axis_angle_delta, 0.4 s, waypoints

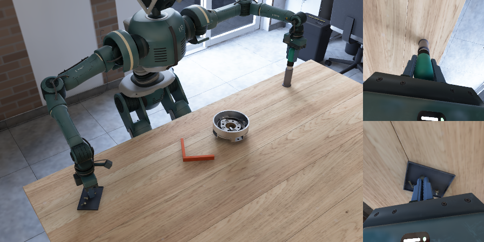R 355 -587 16, 0 0 -100, 98 -20 0, 4. L 347 607 164, 0 0 -100, -100 8 0, 35. Base. Camera 1354 -945 1130, -61 50 -61, 64 77 -2

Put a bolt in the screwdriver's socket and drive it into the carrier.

right position: 0.5 2.2 3.0; rotation: 0.22 -0.78 -0.58 0.1; gripper: 0.0
left position: 0.0 0.0 5.0; rotation: -0.65 0.19 0.74 0.4; gripper: 1.5
base: 0.0 0.0 0.0
